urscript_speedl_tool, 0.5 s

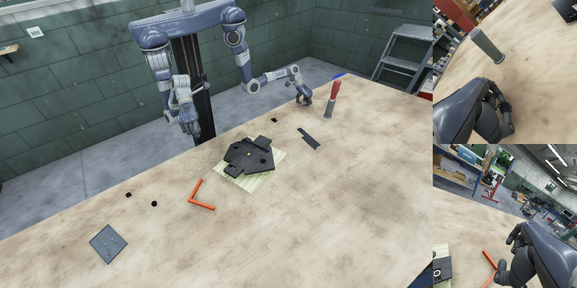R -139 550 646, 18 94 -28, 7 -29 -95, 19, tips 17 23 106, 17 71 108, 6 44 74, -10 40 66, -22 39 60. L 480 828 1185, 0 100 0, -75 0 67, 10, tips 18 -29 107, 18 -63 108, 6 -44 65, -10 -42 57, -22 -41 52. Base. Camera 829, -8 68 73, 99 12 0

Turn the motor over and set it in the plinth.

speedl(in_tool([0.045, -0.025, 0.021, 0.04, 0.41, -0.14]), a=5) # right
rq_move(204) # right
set_thumb([0.000, 0.000, 0.000]) # right
set_index([0.000, 0.000, 0.000]) # right
set_middle([0.000, 0.000, 0.000]) # right
set_ring([0.000, 0.000, 0.000]) # right
set_little([0.000, 0.000, 0.000]) # right
speedl(in_tool([0.025, -0.005, -0.105, -0.04, 0.07, 0.00]), a=5) # left
rq_move(255) # left
set_thumb([0.000, 0.000, 0.000]) # left
set_index([0.000, 0.000, 0.000]) # left
set_middle([0.000, 0.000, 0.000]) # left
set_ring([0.000, 0.000, 0.000]) # left
set_little([0.000, 0.000, 0.000]) # left
set_base([0.000, 0.000, 0.000])
